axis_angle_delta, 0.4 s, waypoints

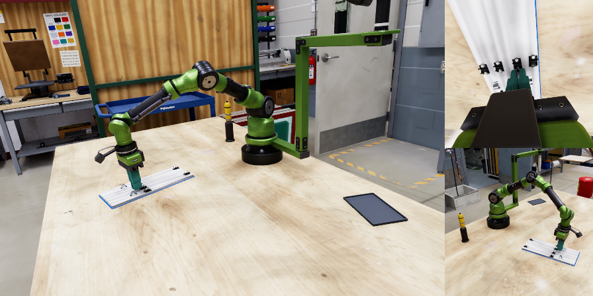R 518 18 30, -7 -2 -100, -25 97 -1, 6. Camera 621 1013 473, -38 -86 -33, -90 43 -8

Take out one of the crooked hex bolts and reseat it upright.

position: 0.0 0.1 -0.1; rotation: 0.00 0.00 1.00 2.8; gripper: 0.0
